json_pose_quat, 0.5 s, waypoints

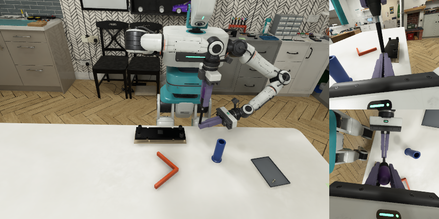R 347 24 227, 0 0 -100, 99 17 0, 31. L 345 33 80, 26 -95 -18, -97 -26 -1, 3. Base. Camera 1098 -203 718, -81 5 -58, 3 100 4
{"right": {"position": [0.347, 0.024, 0.227], "rotation": [0.001, 0.646, 0.763, 0.002], "gripper": 0.031}, "left": {"position": [0.345, 0.033, 0.080], "rotation": [0.387, 0.608, -0.470, 0.510], "gripper": 0.003}, "base": [0.000, 0.000, 0.000]}

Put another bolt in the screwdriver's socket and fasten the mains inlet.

{"right": {"position": [0.346, 0.025, 0.226], "rotation": [0.000, 0.554, 0.833, 0.002], "gripper": 0.021}, "left": {"position": [0.345, 0.033, 0.081], "rotation": [0.388, 0.606, -0.468, 0.512], "gripper": 0.000}}
